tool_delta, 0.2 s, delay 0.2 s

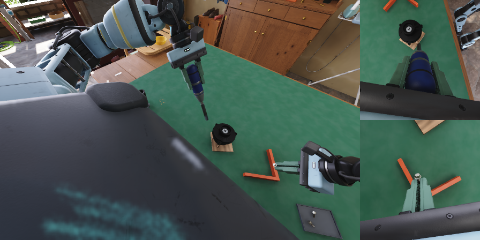R 346 455 121, -31 91 29, 41 -15 90, 4. L 55 289 359, 37 85 -39, -91 23 -36, 37. Head 45 55. Camera 568, 0 82 57, 100 0 0

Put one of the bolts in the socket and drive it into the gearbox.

R573527521496516537497 L550447547509516534490
